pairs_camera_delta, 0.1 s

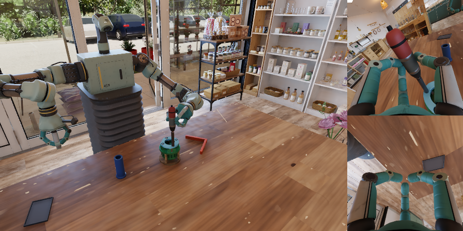R -477 125 859, 0 89 45, -48 40 -78, 14, tips 0 -15 133, 13 8 133, -13 7 132. L 3 24 948, -48 42 -77, -88 -24 42, 20, tips 0 29 147, 7 -11 139, -4 -11 139. Base. Camera 1460, -1 -89 -46

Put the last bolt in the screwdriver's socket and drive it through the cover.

R: position x=+0 y=+0 z=+0 thumb thumb_x=+0 thumb_y=+1 thumb_z=+0 index index_x=+0 index_y=-1 index_z=+0 middle middle_x=+0 middle_y=+0 middle_z=+0 | L: position x=+0 y=+4 z=+2 rotation rx=+0.4 ry=+0.1 rz=+0.0 grip=-15 thumb thumb_x=+1 thumb_y=-28 thumb_z=-13 index index_x=-15 index_y=+18 index_z=-15 middle middle_x=+6 middle_y=+11 middle_z=-5 | base forward=+0 left=+0 turn_left=+0.0
